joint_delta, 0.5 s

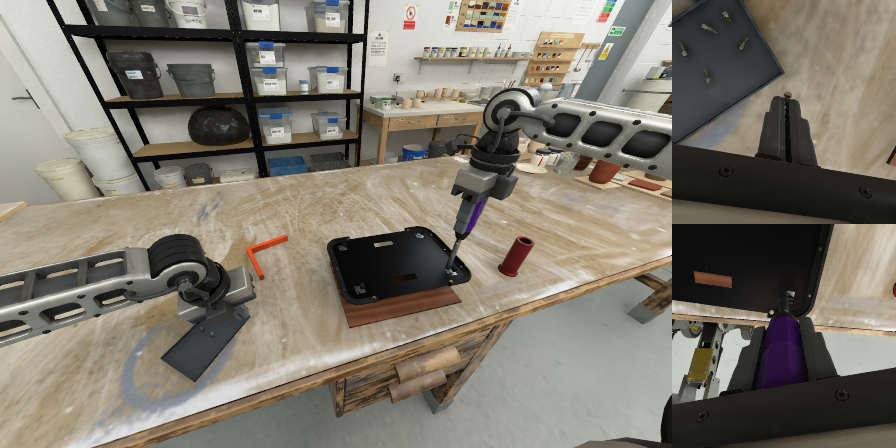R joints 127 77 -118 102 -80 96 9, 392 -409 216, 0 1 -100, 26 -97 -1, 29. L joints 81 32 -95 105 -111 69 79, 456 56 63, 23 -17 -96, 1 -98 18, 2. Torso joints 353. Base. Head -20 35. Camera 123 -30 483, 77 -28 -57, -34 -94 0

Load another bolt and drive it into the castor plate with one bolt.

R491501496502495488499472 L501509486545462422347499 T503 B500500500 E500500
